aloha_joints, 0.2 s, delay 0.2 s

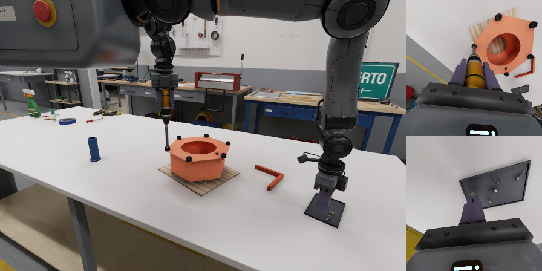R joints 32 89 -93 80 -31 5 -153, 184 -677 801, -3 -5 -100, 85 -52 0, 3. L joints 113 -12 -111 107 -59 14 58, 299 -107 1058, 0 0 -100, 47 -88 0, 35. Torso joints 517. Base. Camera -433 -428 1221, 92 21 -33, 23 -97 2
[1.976, -0.215, -1.937, 1.875, -1.027, 0.246, 1.006, 0.38, 0.562, 1.552, -1.625, 1.401, -0.538, 0.086, -2.669, 0.03, 0.517, 0.000, 0.000, 0.000]

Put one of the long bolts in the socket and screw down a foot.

[1.973, -0.223, -1.935, 1.869, -1.027, 0.247, 1.009, 0.00, 0.562, 1.553, -1.625, 1.401, -0.537, 0.086, -2.669, 0.00, 0.517, 0.000, 0.000, 0.000]
